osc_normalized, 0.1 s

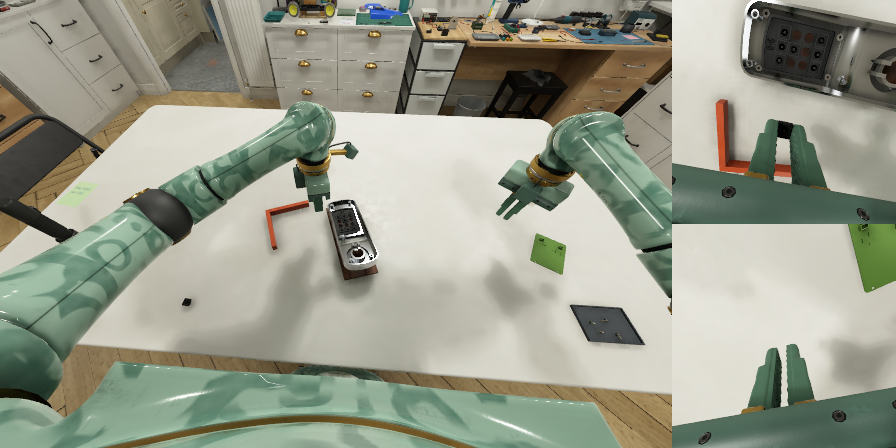R 526 -390 870, -1 1 -100, -67 -74 0, 8. L 518 77 874, 0 1 -100, -96 -26 0, 14. Base. Camera 158 5 1311, 57 4 -82, 7 -100 0

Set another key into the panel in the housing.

[-0.005, -0.143, -0.009, 0.002, 0.001, 0.054, 0.84, 0.025, -0.088, -0.084, 0.000, -0.001, 0.009, 0.83, 0.000, 0.000, 0.000]
